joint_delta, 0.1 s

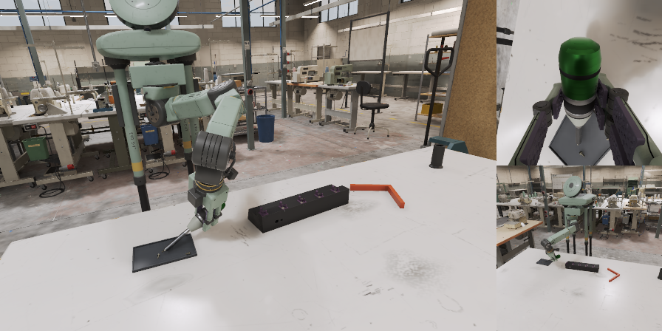R joints -31 101 108 64 55 105 -143, 748 1 62, -52 -2 -86, 79 38 -49, 37. Torso joints 612. Base. Camera 1391 -131 429, -87 36 -34, 40 92 -6

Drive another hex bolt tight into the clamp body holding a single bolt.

R519498500490497500490484 B500500500
